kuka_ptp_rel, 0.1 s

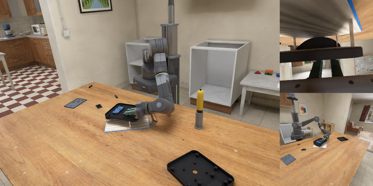R joints -64 78 58 -55 96 -37, 500 401 80, 51 -80 -33, 84 54 -1, 17. Torso joints 449. Base. Camera 930 1305 630, -46 -79 -40, -85 53 -8

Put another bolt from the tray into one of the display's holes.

PTP_REL {A1 0.01, A2 -0.39, A3 0.27, A4 -0.02, A5 0.06, A6 -0.10}
